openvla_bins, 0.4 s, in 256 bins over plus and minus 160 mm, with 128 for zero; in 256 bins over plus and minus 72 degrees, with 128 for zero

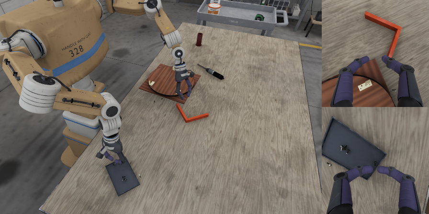R -202 235 886, -7 78 62, -88 -34 32, 9, tips 0 -13 130, 0 12 130. L 135 -62 1131, 20 91 35, -73 38 -57, 30, tips 0 23 146, 0 -23 146. Base. Camera 824, 1 -70 -71

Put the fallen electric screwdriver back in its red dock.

128 128 128 128 128 128 17 128 128 128 128 128 128 128 128 128 128 128 128 60 128 128 128 128 128 128 128 156 128
